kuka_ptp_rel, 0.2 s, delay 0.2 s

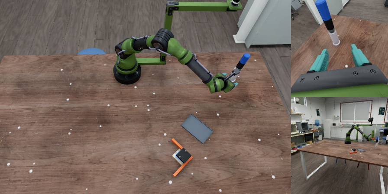R joints -44 43 16 84 43 61 54, 173 549 150, -51 67 -55, 80 60 -2, 66. Camera 773 56 1013, -51 4 -86, 4 100 2

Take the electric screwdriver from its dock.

PTP_REL {A1 -1.47, A2 0.98, A3 1.20, A4 -0.90, A5 1.31, A6 -1.11, A7 -0.37}
